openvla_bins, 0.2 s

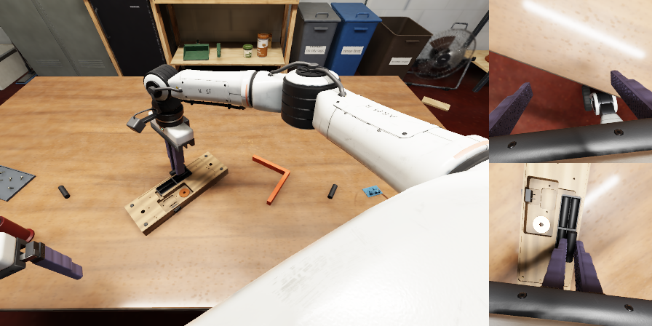R -197 14 637, -10 71 70, -71 -54 45, 13. L -395 243 408, 0 64 77, 87 -38 31, 128. Base. Head -30 50. Camera 554, 0 -64 -77

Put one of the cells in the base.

128 130 130 128 128 128 0 128 128 128 128 128 128 255 128 128 128 128 128
